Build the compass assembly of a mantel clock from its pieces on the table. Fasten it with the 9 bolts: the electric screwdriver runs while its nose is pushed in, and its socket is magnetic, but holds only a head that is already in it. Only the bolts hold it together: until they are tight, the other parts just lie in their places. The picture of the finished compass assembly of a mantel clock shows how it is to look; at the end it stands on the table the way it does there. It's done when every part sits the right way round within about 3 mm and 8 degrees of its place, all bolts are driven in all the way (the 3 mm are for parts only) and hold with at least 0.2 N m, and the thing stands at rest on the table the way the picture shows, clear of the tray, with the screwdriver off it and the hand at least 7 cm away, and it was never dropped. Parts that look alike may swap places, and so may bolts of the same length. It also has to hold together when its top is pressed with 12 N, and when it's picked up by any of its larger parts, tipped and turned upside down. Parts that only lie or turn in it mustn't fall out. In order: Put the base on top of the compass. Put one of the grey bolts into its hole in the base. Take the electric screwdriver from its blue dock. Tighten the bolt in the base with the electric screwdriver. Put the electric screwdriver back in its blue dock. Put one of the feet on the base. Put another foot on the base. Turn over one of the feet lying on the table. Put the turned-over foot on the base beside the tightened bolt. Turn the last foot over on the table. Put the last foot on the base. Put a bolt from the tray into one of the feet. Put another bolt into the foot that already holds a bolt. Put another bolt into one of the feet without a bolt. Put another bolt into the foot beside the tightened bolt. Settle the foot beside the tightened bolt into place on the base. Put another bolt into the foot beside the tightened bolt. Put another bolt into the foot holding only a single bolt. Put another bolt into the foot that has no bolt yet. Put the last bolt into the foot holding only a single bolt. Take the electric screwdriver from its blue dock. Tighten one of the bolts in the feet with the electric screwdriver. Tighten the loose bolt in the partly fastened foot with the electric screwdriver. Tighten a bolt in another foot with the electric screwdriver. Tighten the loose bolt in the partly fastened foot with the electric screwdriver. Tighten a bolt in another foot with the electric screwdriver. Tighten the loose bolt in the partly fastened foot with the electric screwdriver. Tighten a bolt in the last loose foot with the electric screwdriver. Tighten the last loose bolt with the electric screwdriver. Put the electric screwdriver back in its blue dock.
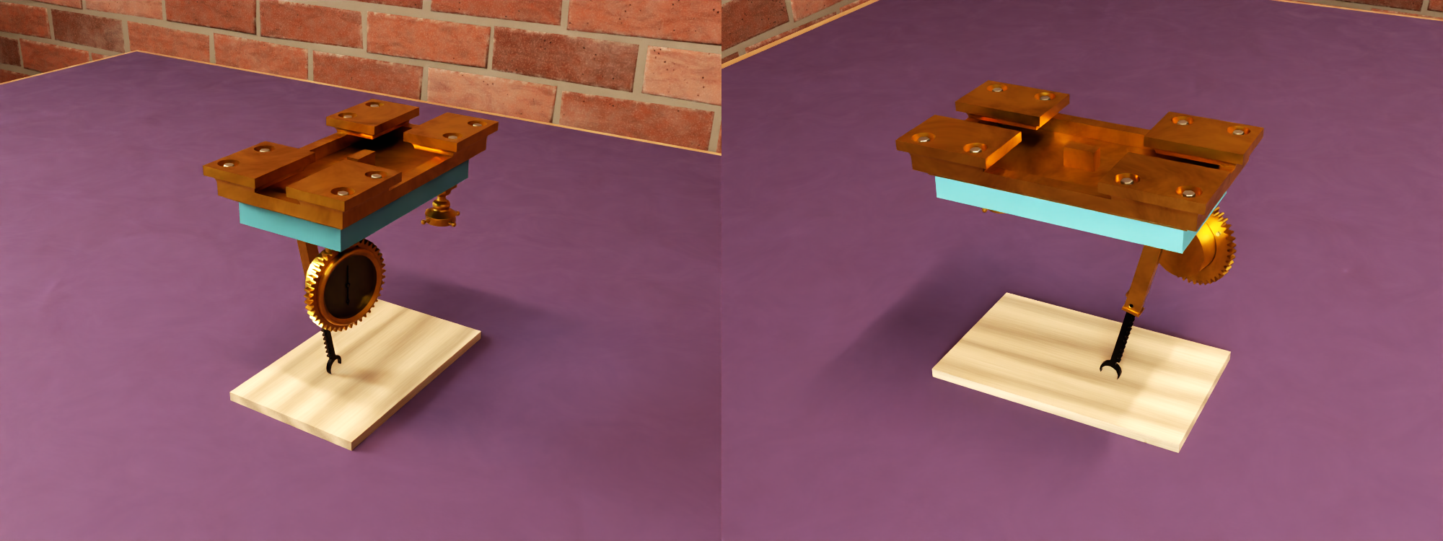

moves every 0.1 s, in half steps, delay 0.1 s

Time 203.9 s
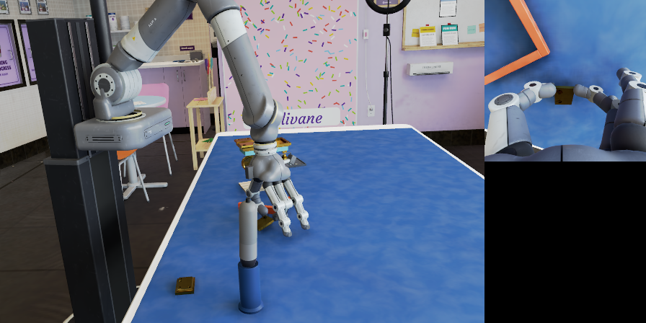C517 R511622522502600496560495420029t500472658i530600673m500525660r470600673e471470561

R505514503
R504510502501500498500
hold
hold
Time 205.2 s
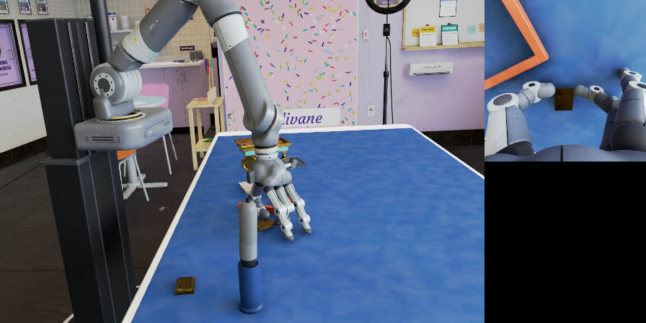C517 R512625523503600495560494420034t500469658i530600673m500527660r470600673e472471560

hold
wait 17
R500500500
R498490499
R492484494503498504500
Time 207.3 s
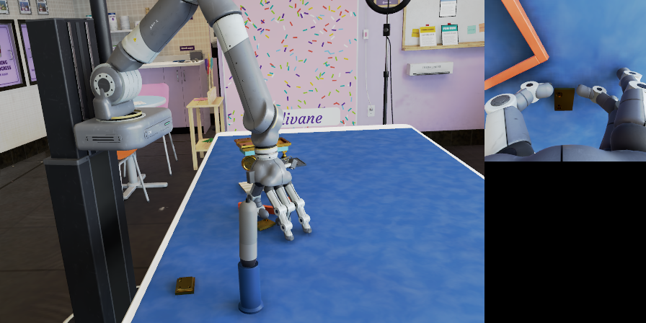C517 R512624523503600495560494420039t500467658i530600673m500530660r470600673e472470560

R479484484505500504500i500507496m500501500r500507497
R473488477i500514492r500513492
R476492480504500502500i500519488r500515490
R484494488i500516489r500515490
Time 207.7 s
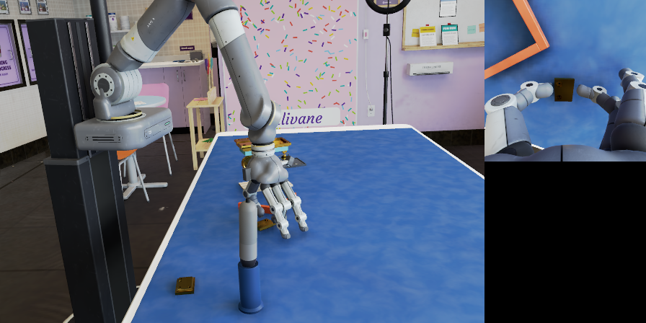C517 R507621519501600497560497420040t500467657i530609668m500531660r470608669e469468557

Ri500511492r500510493
Ri500506495r500508494
Ri500503497r500504497
Ri500502498
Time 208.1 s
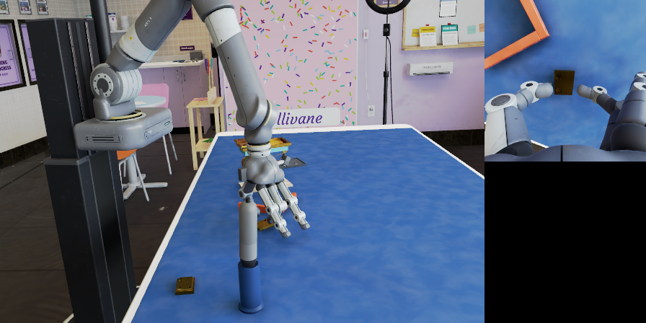C517 R506621518501600498560498420041t500467658i530623659m500531660r470620662e468468557

Ri500503497
Ri500505496
Rr500501499
Ri500503497
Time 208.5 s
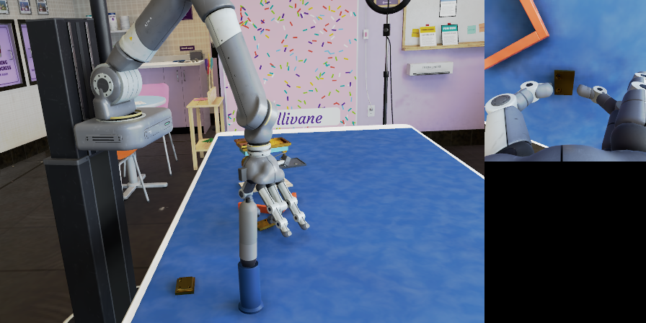C517 R506621518501600498560498420041t500467658i530624658m500531660r470624657e468468557

Ri500500499
hold
R500502500
R500508500i500501500
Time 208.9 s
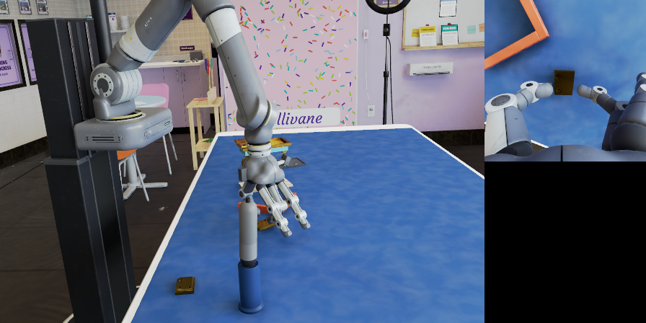C517 R506621518501600498560498420041t500467658i530624657m500531660r470624657e468468557

R500514500i500500501
R499518502i500500501
R499514502
R500506500
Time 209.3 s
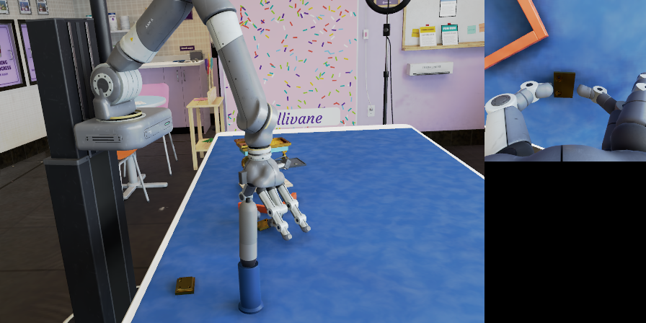C517 R506624518500600498560498420041t500467658i530625657m500531660r470624657e470470555

hold
R500500500
hold
Rt500506500m500495500
hold
Rm500495500
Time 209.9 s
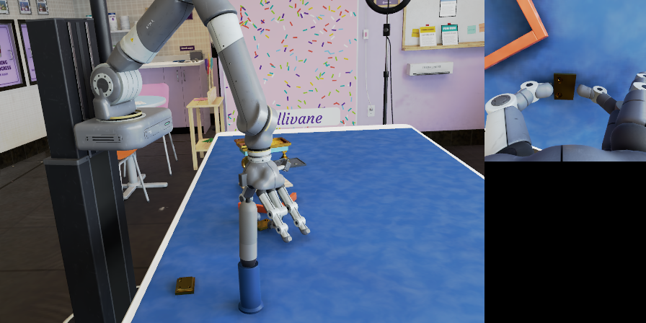C517 R506624518501600498560498420037t500469658i530623658m500529660r470624657e470470555

Rt500503500m500495500
Rt500498500m500499500
Rt500500499i500499500m500496498r500498502
Rt500501499i500496503m500496498r500493506
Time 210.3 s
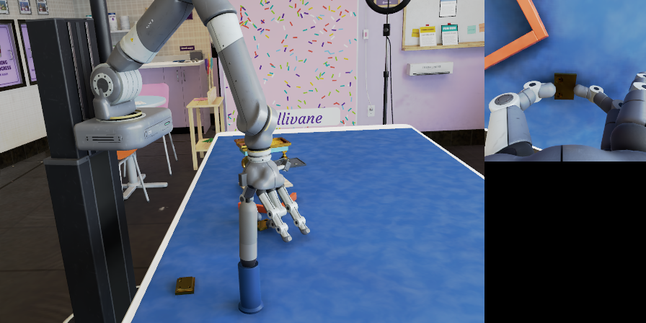C517 R506624518501600498560498420031t500471658i530623659m500525660r470624657e470470555

Rt500503499i500495504m500495498
Rm500495498r500493506
Rt500504499i500499500m500494498r500493505
Ri500499500m500493498r500493505
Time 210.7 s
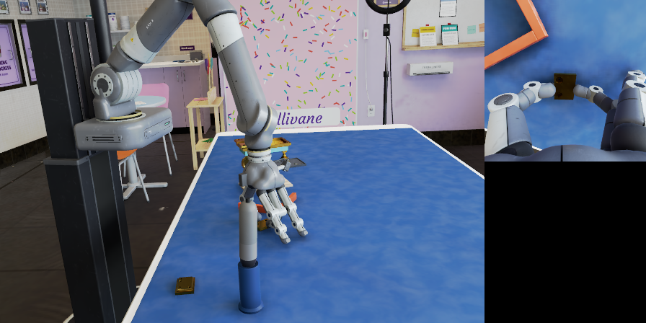C517 R506624518501600498560498420030t500471658i530613666m500524660r470616664e470470555

Rt500505498m500492497
Rt500506498i500501499m500491497r500493505
Ri500502499m500490496r500492505
Ri500501499r500492505
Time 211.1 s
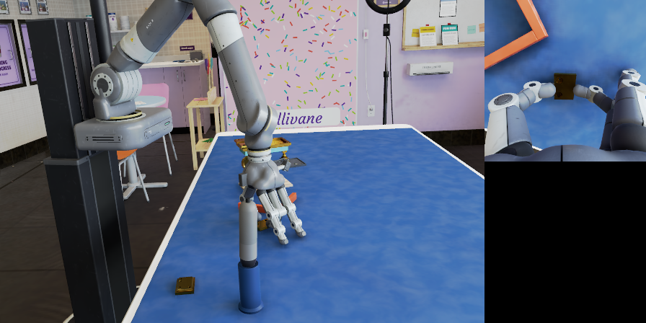C517 R506624518501600498560498420029t500471658i530608670m500524660r470608670e470470555

Ri500501499m500489496
Rr500494503
Ri500502499
R500500500t500507497r500494503
R498498499m500490495r500494503
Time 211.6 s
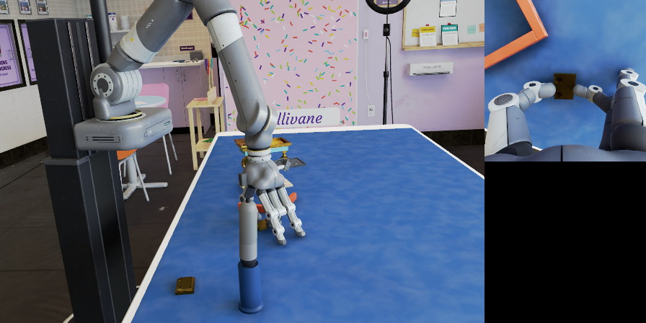C517 R506624518501600498560498420029t500471658i530606672m500524660r470603672e469470556

R500494500r500494503
R500490500i500501499r500494503
R502476501502500501500r500494503
R500454500
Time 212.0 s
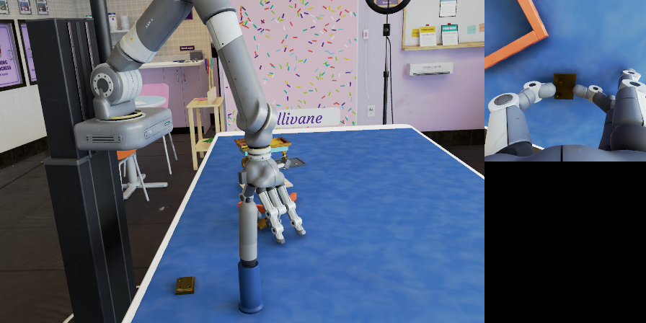C517 R506621518501600498560498420029t500471658i530605672m500524660r470597675e468468556

R500440500
R500438500
R502442514499502502500
R505446536501504503500
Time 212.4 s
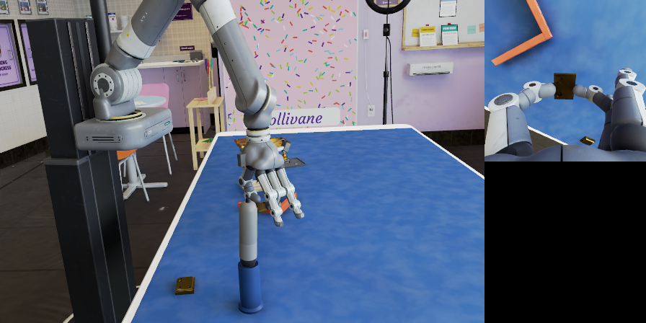C517 R506608519501600498560498420029t500471658i530603673m500524660r470595676e462461562

R511448562502506501500r500499500
R515454586500510500500
R517458596500512500500
R516462598500510500500
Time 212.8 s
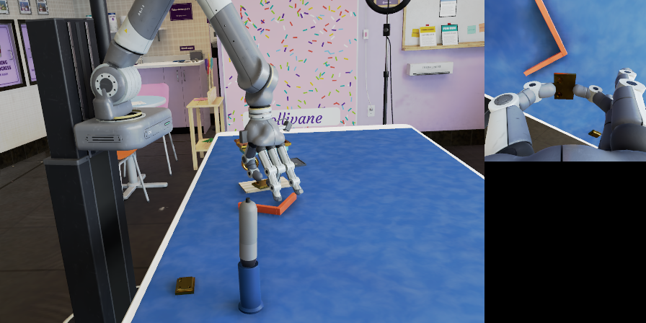C517 R510597539501600499553498415029t500471658i530603673m500524660r470594676e456453575

R516464594499510502500
R520464593501510503500
R521462596502512501500
R519462597500512500500
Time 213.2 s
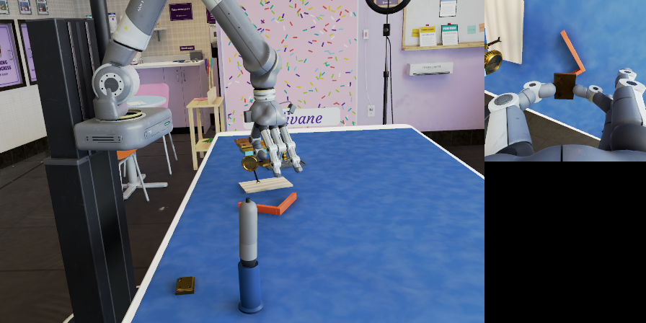C517 R513589558500600498546498411029t500471658i530603673m500524660r470594676e450449586

R514462597500510500500
R519460595502510501500
R523460592502510501500
R522460594502510501500
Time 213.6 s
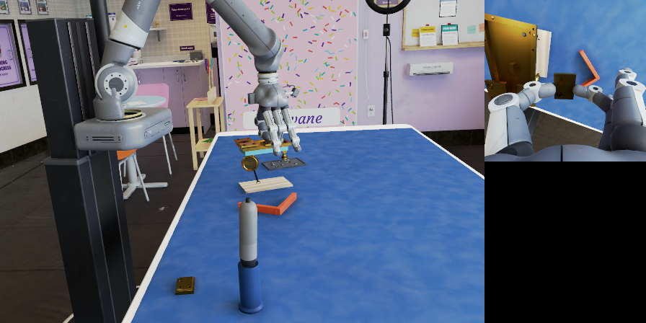C517 R517581579500600498539498408029t500471658i530603673m500524660r470594676e444446594

R519460597500510500500
R519460597501510498500
R517468592502510501500
R515478582502510501500e500504533
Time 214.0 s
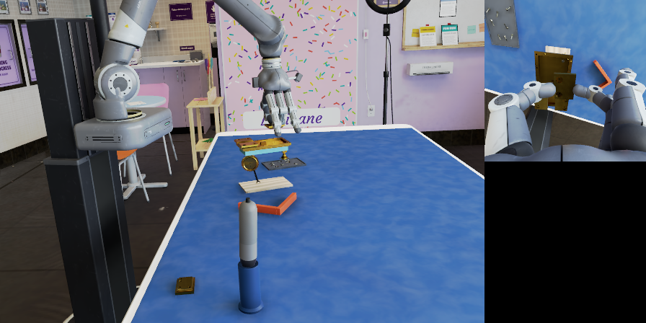C517 R521573600500600498531499405029t500471658i530603673m500524660r470594676e441446601

R511498567500508500500
R506524545500504500500
R503546521
R504558506
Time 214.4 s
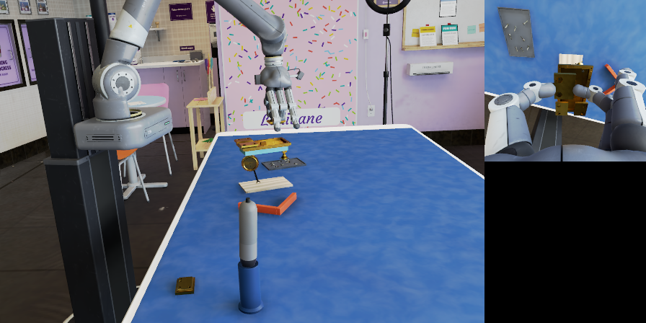C517 R523577611500600498527498404029t500471658i530603673m500524660r470594676e444448607

R501554498
R499536497
R502518496501502498500
hold
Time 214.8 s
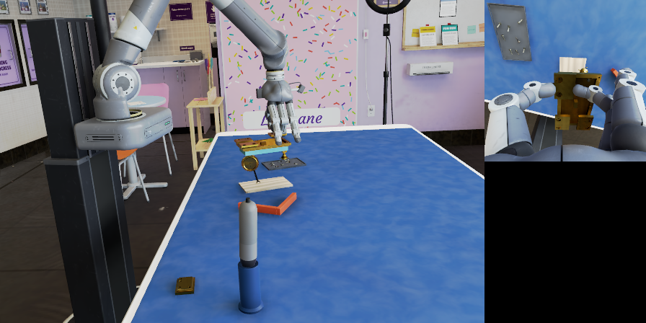C517 R523586611500600498527499404029t500471658i530603673m500524660r470594676e449452609

hold
hold
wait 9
R498500499
R496504500
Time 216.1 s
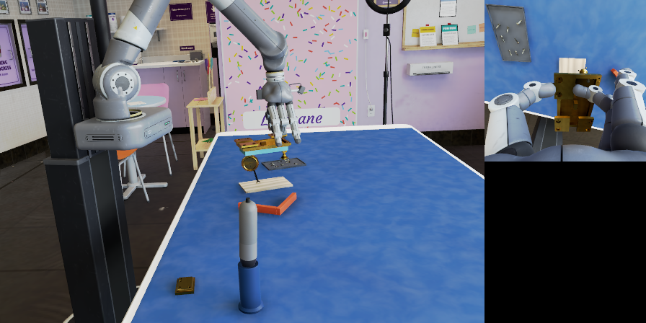C517 R523586611500600499526499404029t500471658i530603673m500524660r470594676e449451609

R496508500498500499500
R498508499
R498506499
hold
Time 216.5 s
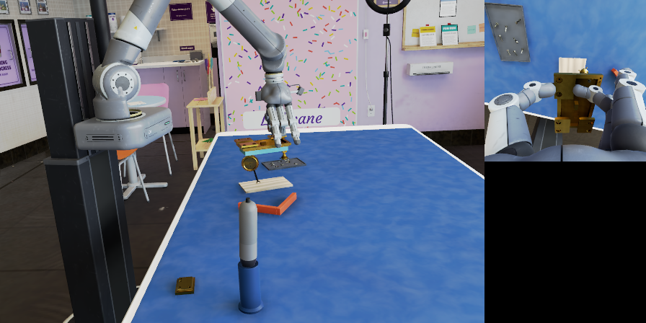C517 R523587611501600498526498404029t500471658i530603673m500524660r470594676e449452609

hold
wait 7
R498500499
R498492499
R498484499500492500500
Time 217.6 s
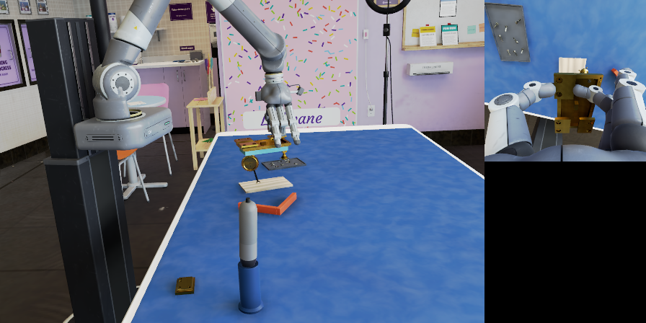C517 R523587611501600498526498404029t500471658i530603673m500524660r470594676e449451609

R500480496500478500500
R501486494500460500500
R503494493502442501500
R502498490502432501500
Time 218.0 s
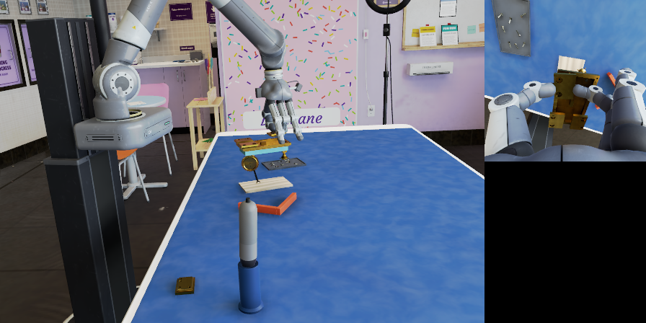C517 R523584610501600498548498412029t500471658i530603673m500524660r470594676e448450605

R501498487500430500500
R501496487500430500500
R502496490502430501500
R502498490502428501500
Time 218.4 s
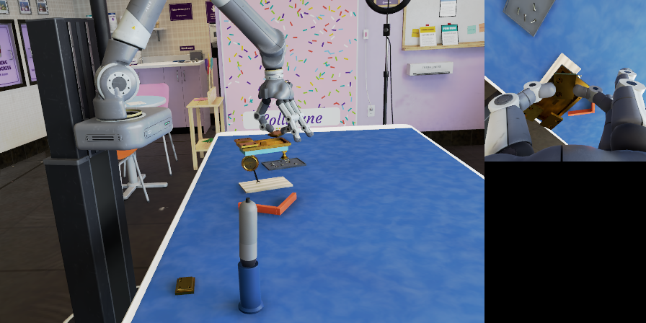C517 R523584607502600499586498450029t500471658i530603673m500524660r470594676e448449599

R501500487500428500500
R501500487500430500500
R503498488499430502500
R505498489499430502500
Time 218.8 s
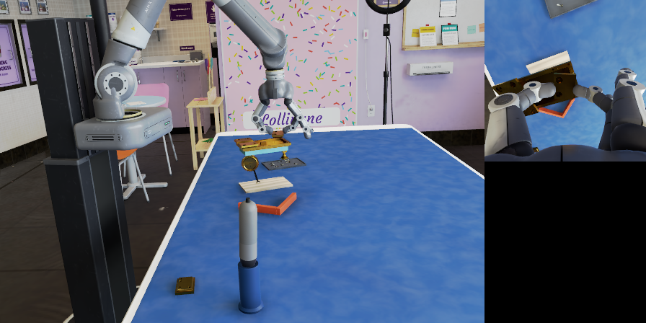C517 R524584605501600500600499503029t500471658i530603673m500524660r470594676e450449594

R503498488500428500500
R503498488500428500500
R503498488500428500500
R503498488500430500500
